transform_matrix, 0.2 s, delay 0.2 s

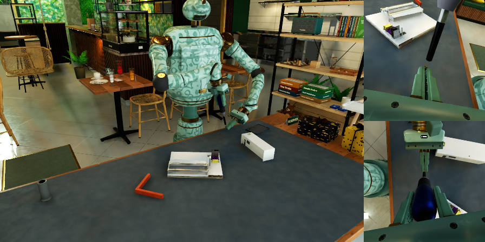R 349 -15 1032, 0 29 -96, 97 22 7, 35. L 349 50 866, 1 -84 -55, -100 -1 0, 2. Base. Camera 1427 -906 1505, -79 47 -39, 51 86 0
right matrix: -0.227 0.974 0.000 0.349 0.932 0.218 0.289 -0.015 0.282 0.065 -0.957 1.032; gripper: 0.035
left matrix: 0.008 -1.000 0.011 0.349 -0.545 -0.014 -0.838 0.050 0.838 0.000 -0.545 0.866; gripper: 0.002
base: 0.000 0.000 0.000

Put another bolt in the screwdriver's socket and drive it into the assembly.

right matrix: -0.227 0.974 0.000 0.348 0.932 0.218 0.291 -0.015 0.283 0.066 -0.957 1.033; gripper: 0.024
left matrix: 0.008 -1.000 0.012 0.347 -0.546 -0.014 -0.838 0.047 0.838 0.000 -0.546 0.877; gripper: 0.000
